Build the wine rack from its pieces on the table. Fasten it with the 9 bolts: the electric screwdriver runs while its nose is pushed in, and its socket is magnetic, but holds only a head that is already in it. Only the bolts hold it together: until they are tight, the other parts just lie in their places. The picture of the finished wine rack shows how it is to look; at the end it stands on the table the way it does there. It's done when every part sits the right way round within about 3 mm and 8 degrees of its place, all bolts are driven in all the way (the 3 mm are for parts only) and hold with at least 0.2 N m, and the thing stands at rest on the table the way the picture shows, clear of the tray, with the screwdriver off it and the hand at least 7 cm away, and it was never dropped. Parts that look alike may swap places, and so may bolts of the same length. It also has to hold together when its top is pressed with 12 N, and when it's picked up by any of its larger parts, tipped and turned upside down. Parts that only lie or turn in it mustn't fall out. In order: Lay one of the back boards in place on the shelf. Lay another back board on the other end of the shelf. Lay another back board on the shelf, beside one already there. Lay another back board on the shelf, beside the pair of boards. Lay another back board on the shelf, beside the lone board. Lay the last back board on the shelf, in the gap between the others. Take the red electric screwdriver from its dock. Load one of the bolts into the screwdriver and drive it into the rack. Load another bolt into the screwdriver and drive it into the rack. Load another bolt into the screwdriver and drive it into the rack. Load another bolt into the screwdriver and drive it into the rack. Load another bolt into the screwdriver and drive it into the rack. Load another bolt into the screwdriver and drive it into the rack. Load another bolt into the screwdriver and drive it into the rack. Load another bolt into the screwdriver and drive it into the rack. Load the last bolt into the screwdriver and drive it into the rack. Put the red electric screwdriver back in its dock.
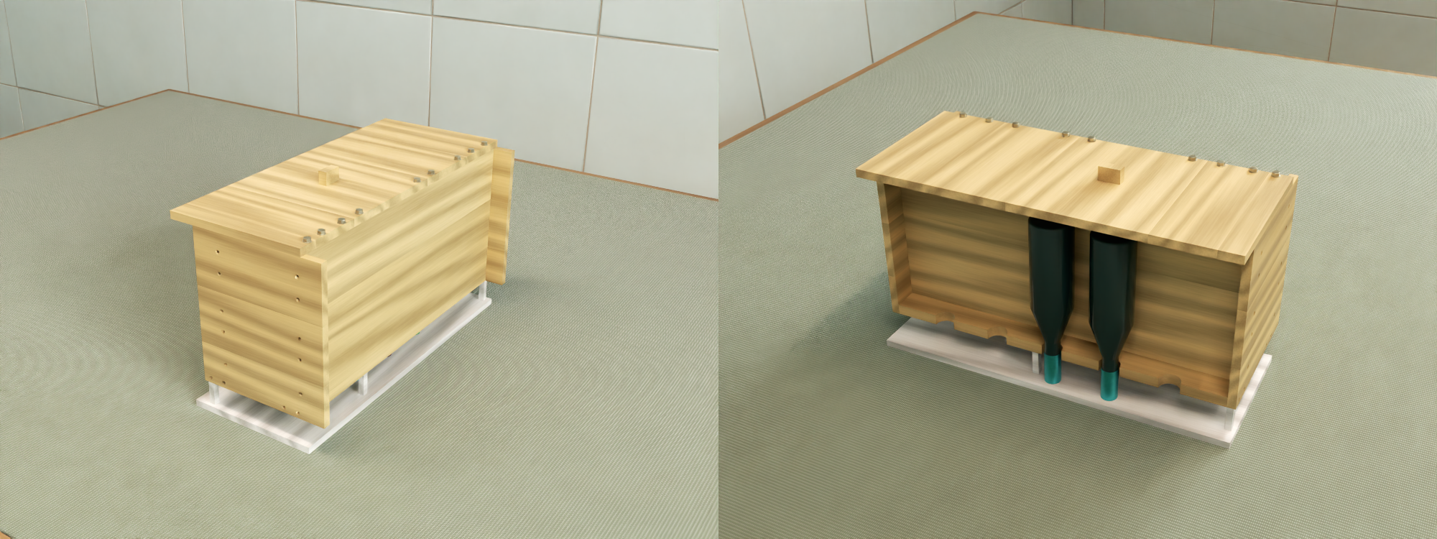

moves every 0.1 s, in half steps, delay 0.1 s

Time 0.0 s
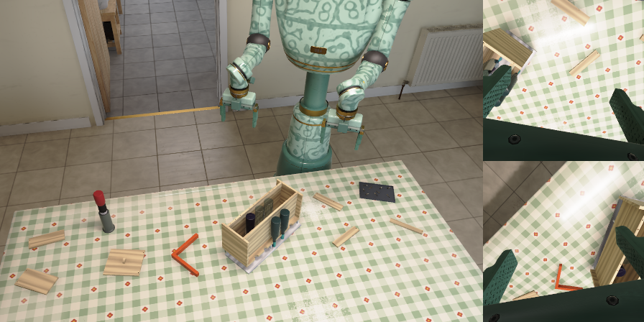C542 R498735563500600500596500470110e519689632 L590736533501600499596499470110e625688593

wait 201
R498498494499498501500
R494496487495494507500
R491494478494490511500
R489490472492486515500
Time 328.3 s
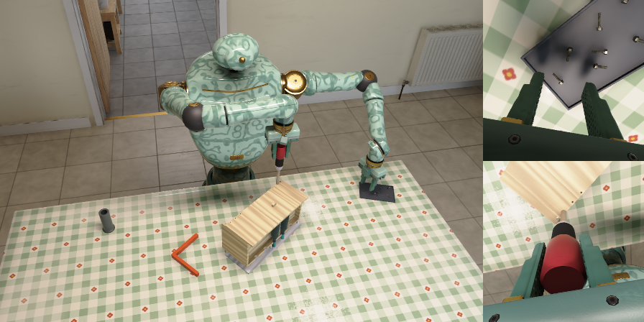C542 R539749530501600500402501481036e465701524 L641820564500600498551499414043e632727625

hold
hold
R499508499
hold
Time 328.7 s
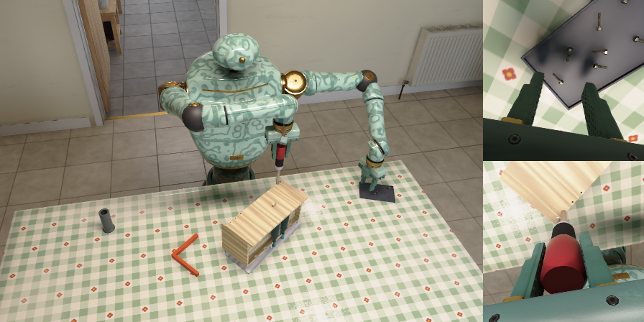C542 R539749530501600500402501481036e465701524 L641820564500600498551499414043e632727625

hold
hold
R499508501
hold
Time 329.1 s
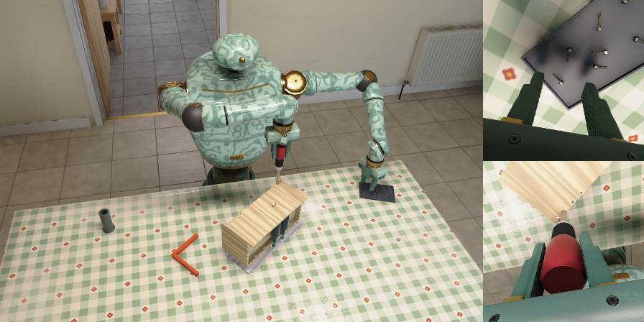C542 R539749530501600500402501481036e465701524 L641820564500600498551499414043e632727625

hold
hold
hold
R500508500
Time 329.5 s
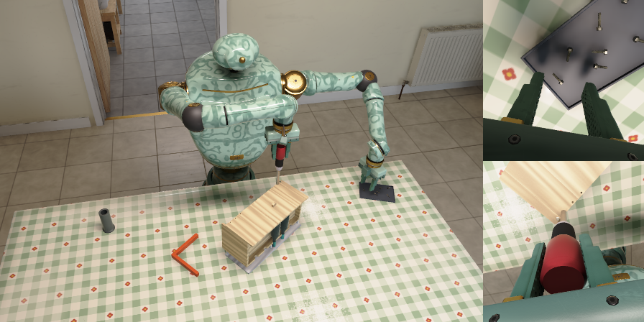C542 R539749530501600500402501481036e465701524 L641820564500600498551499414043e632727625

hold
hold
hold
R497508500
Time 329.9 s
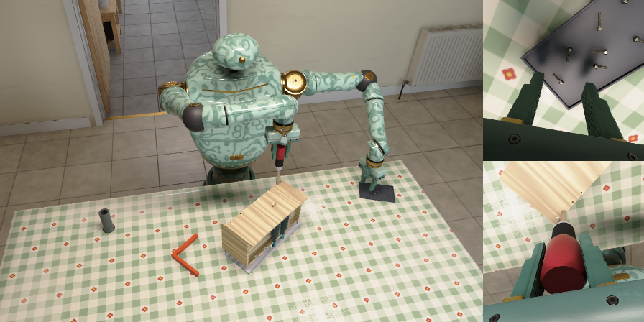C542 R539749530501600500402501481036e465701524 L641820564500600498551499414043e632727625

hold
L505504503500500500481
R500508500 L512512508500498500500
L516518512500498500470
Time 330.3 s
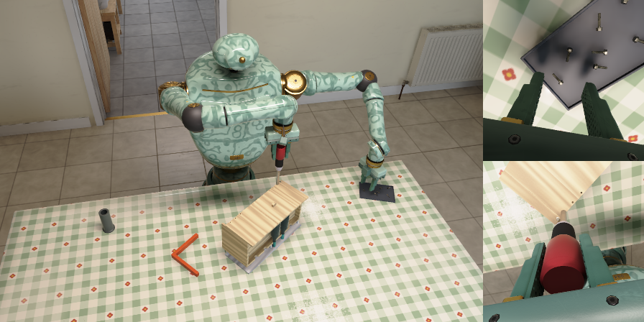C542 R539749530501600500402501481036e465701524 L642821565500600498551499414025e632727625

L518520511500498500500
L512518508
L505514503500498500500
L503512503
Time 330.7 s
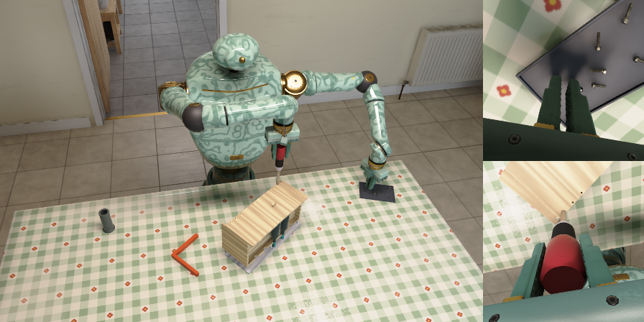C542 R539749530501600500402501481036e465701524 L645825567500600498552499415008e632728624

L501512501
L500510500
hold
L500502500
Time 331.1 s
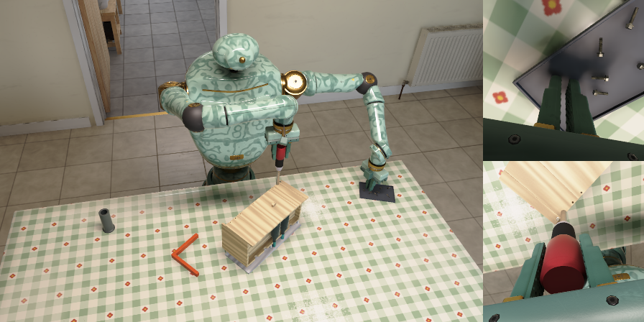C542 R539749530501600500402501481036e465701524 L645827567500600498552499415008e632729624

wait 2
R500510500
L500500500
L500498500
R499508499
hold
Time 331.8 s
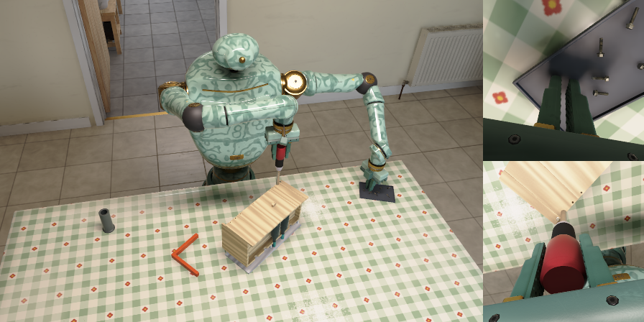C542 R539749530501600500402501481036e465701524 L645827567500600498552499415008e632729624

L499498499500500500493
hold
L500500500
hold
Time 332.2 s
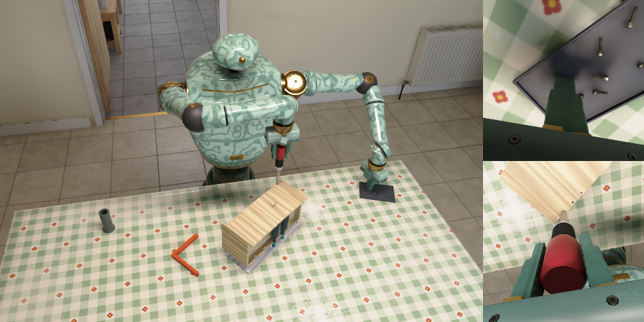C542 R539749530501600500402501481036e465701524 L645827567500600498552499415000e632729624

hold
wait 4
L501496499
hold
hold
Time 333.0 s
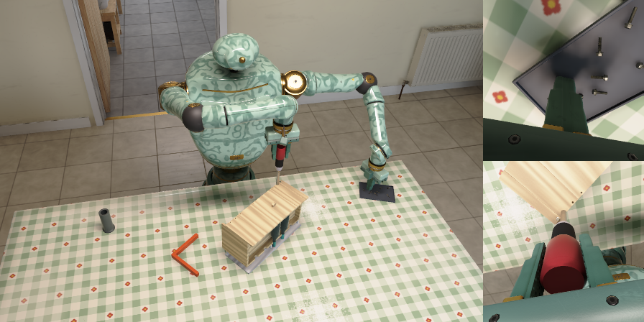C542 R539749530501600500402501481036e465701524 L645827567500600498552499415000e632729624

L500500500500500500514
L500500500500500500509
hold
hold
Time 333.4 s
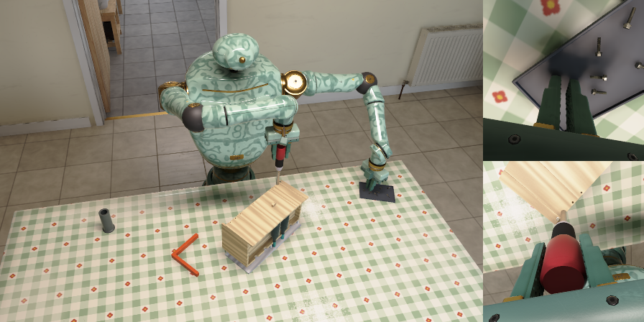C542 R539749530501600500402501481036e465701524 L645827567500600498552499415008e632729624

L499494499
L499486499
L495480497500500500524
L486478491
L481480487500500500528
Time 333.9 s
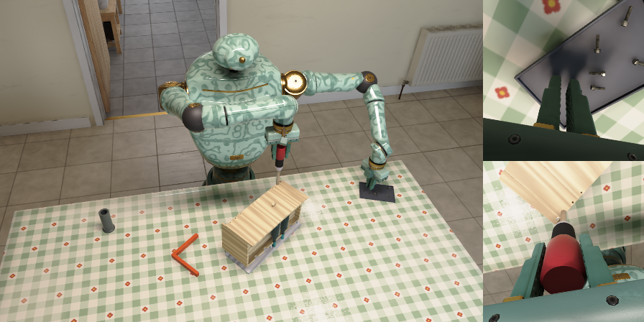C542 R539749530501600500402501481036e465701524 L644823566500600498552499415032e632727625

L484484488
L488488492
hold
hold
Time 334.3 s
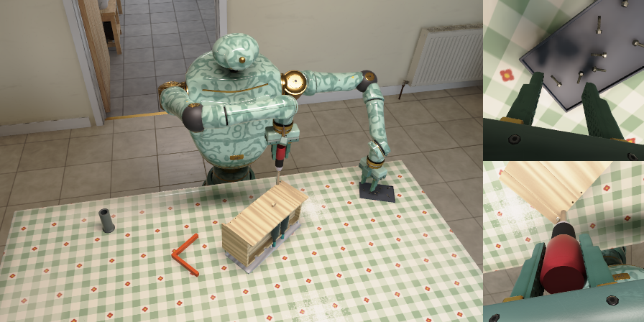C542 R539749530501600500402501481036e465701524 L641821564500600498552499415044e632727625

hold
hold
hold
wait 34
L500500497500500500481
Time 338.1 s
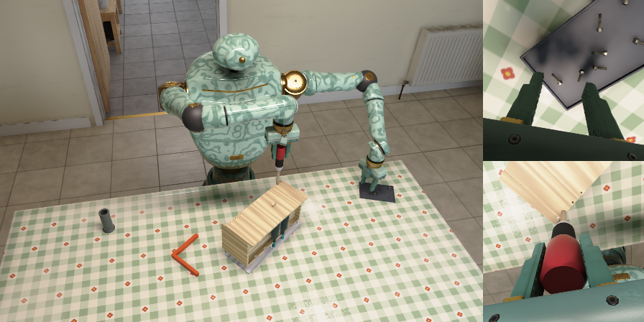C542 R539749530501600500402501481036e465701524 L641821564500600498552499415044e632727625

L502506490
L507512483500498500465
L510516481
L510518481500498500500
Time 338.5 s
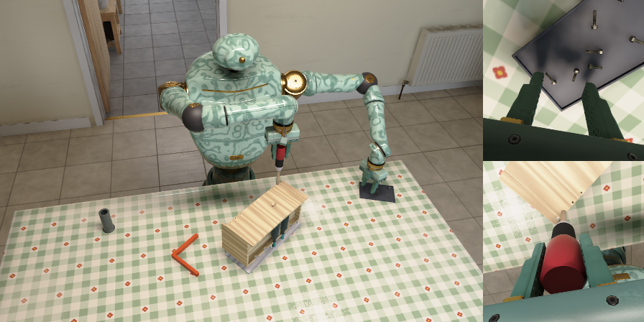C542 R539749530501600500402501481036e465701524 L642823561500600498553499415033e632729622

L507516486
L503514495
L501512499
L500512500
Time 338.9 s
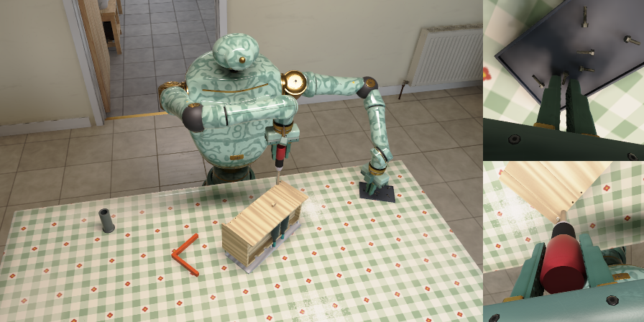C542 R539749530501600500402501481036e465701524 L643826560500600499554499416008e632732619

L500508500
L500504500
hold
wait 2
L500500500500500500492
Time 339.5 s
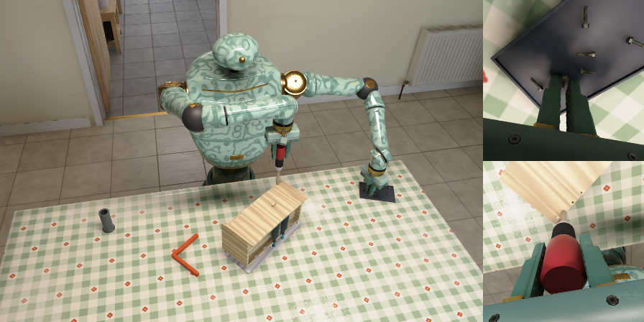C542 R539749530501600500402501481036e465701524 L643827560500600498553499416008e632732619

hold
hold
hold
hold
hold
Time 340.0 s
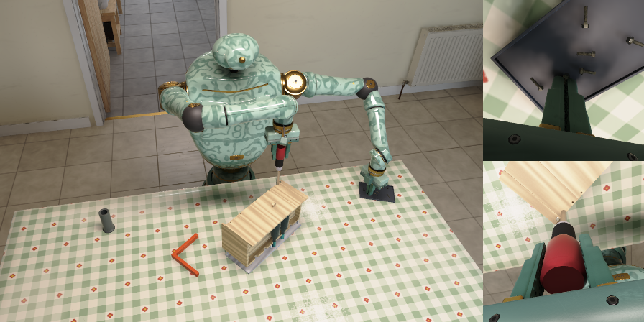C542 R539749530501600500402501481036e465701524 L643827560500600498553499416002e632732619

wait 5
R499506501 L500496500
R499492501 L500480500500502500500
R497474500 L493462498498512504500
R491452487 L468442488495536515500
R481430469 L443432478491558524500
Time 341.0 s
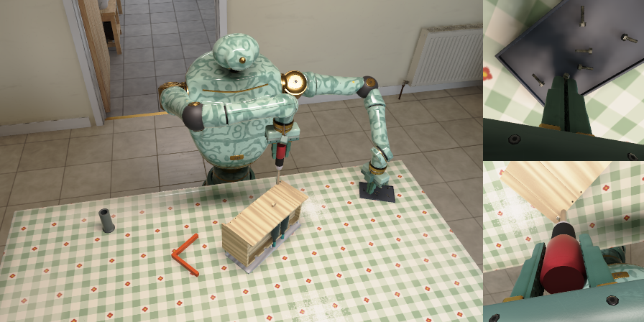C542 R539746530500600500402500481036e464698525 L642822559497600498547499412002e632729622

R472424456 L425436470487570528500
R466426447 L416442462483572529500
R465430443 L412444458477570528500
R465432443 L411442456474570528500
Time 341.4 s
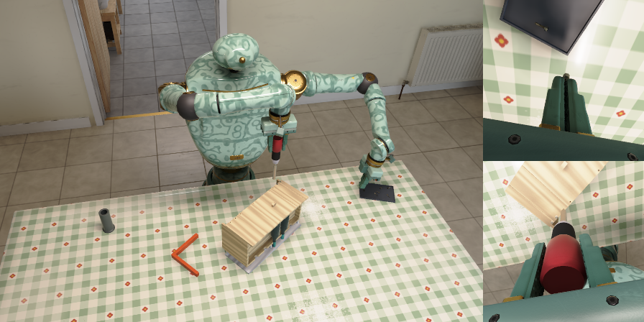C542 R533730520501600501402501481036e459688528 L626809551476597494499494400002e632728622

R470438451 L409444458470570526500
R477452462 L409448458464568526500
R487476477 L412448461462566526500
R494496490 L413444459457564524500
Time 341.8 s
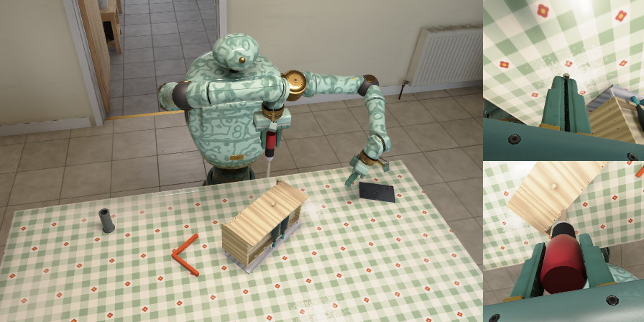C542 R527719510501600501402501481036e458683530 L606797541454588490455467417002e632730618

R497504497 L412442458455562524500
L410442459452558524500
L413442462448554522500
L414442464445552522500e499506469
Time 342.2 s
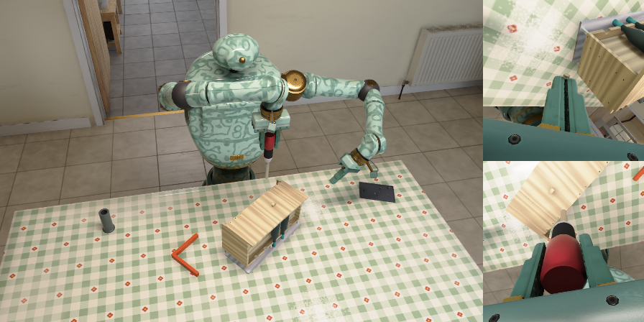C542 R526720509501600500402501481036e457684530 L584783532433573488434433466002e632732612

L414440464441550520500
L413440462438548520500
L413444459438544520500
L412446455435540520500
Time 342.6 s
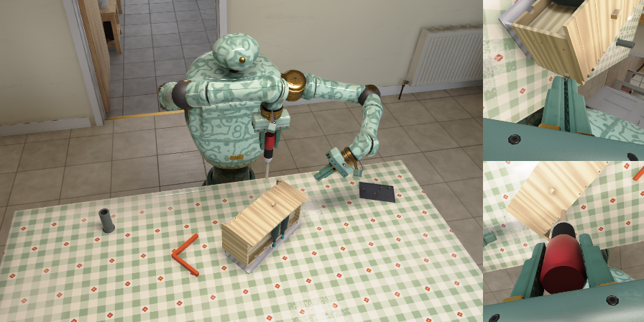C542 R526720509501600500402501481036e457683530 L567771525419558487441421516002e631735603

L414444454432536520500
L416442454429532520500
L416444459428526518500
L416452462425524518500
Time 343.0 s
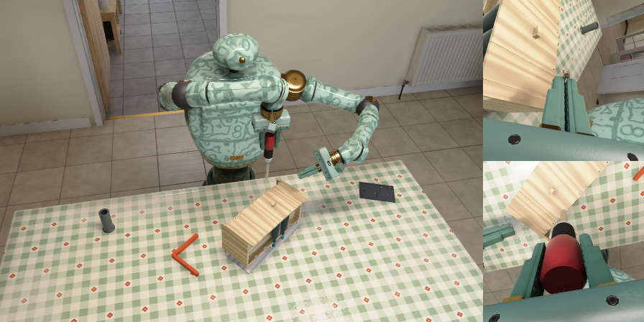C542 R527720509500600500402501481036e457683530 L546757516408535485465439571002e628743592

L424480466425520518500
L434510468427516517500
L445532477431510516500
L456538486441506515500
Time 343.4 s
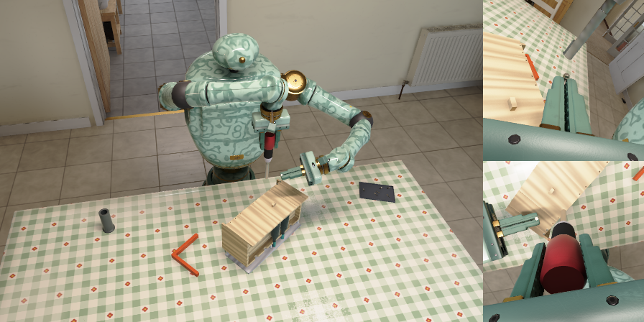C542 R526720509501600500402501481036e457683530 L533755511403517485481477595002e620756584

L465522494463504509500
L473502497481502503500
L486496499
hold
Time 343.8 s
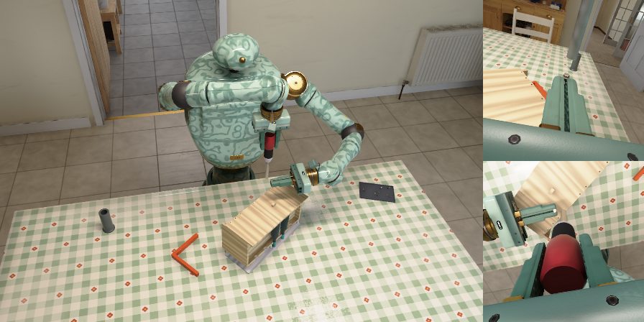C542 R526720509501600500402501481036e457683530 L527759510402507484484500599002e616763582

hold
hold
hold
L499498501
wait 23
L493496501
L484492500
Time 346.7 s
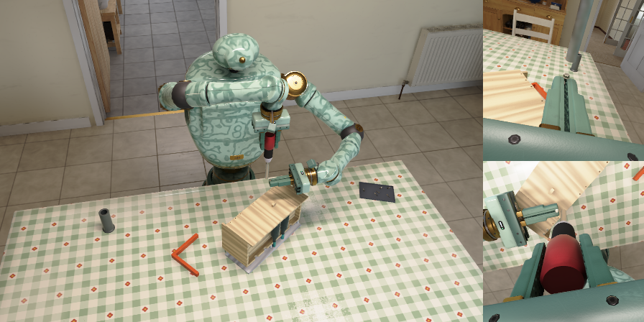C542 R527720509501600500402501481036e457683530 L526759510402507484484499599002e615763582

L482488500
L486488499
L492490499e502490493
L496488501
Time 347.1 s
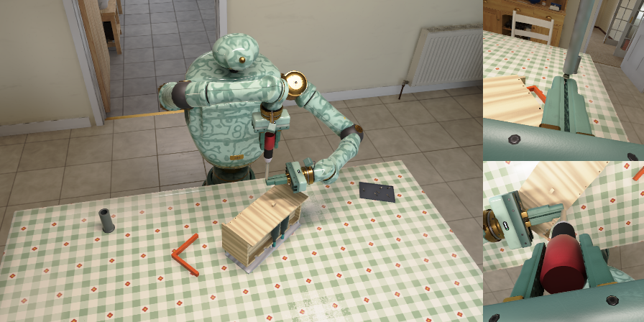C542 R526720509501600500402501481036e457683530 L523757510402508484484499599002e615762580

L499488501
L500486503
L500486503
L501488501
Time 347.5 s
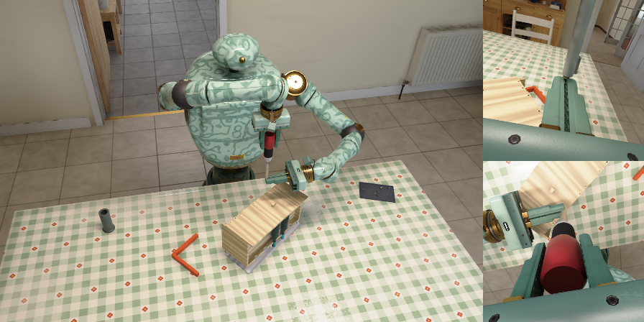C542 R526719509501600500402501481036e457683530 L523755510402509484484499599002e616761580

L499488501
L499486501
L499486501
hold
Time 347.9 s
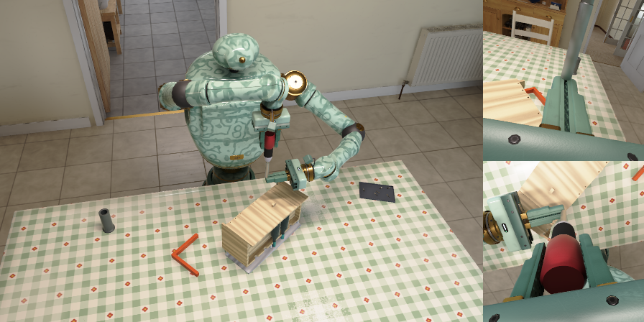C542 R526719509501600500402501481036e457683530 L523754510402508484484499599002e616760579

hold
hold
hold
hold
